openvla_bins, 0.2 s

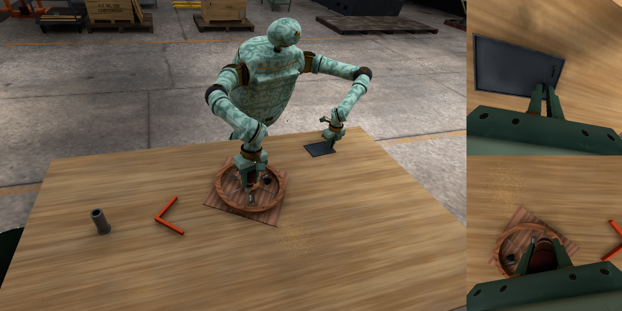R 59 95 913, 0 80 60, -87 30 -40, 35. L 527 -50 1379, 5 71 70, 92 -30 24, 10. Base. Camera 1631, 6 -74 -66

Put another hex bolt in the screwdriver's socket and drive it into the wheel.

128 129 129 128 128 128 57 128 129 128 126 126 130 24 128 128 128
